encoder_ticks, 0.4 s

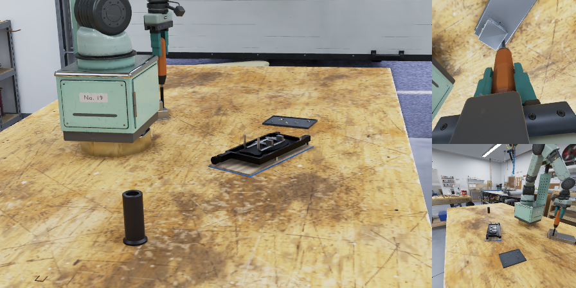R joints -49 28 40 128 -33 34 -51, 46 332 214, 0 0 -100, 26 97 0, 32. Camera 637 -1728 570, -19 94 -30, 98 19 -2
1493,2370,2506,3509,1670,2435,1470,32

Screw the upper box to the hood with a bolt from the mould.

1492,2370,2505,3509,1668,2434,1473,1
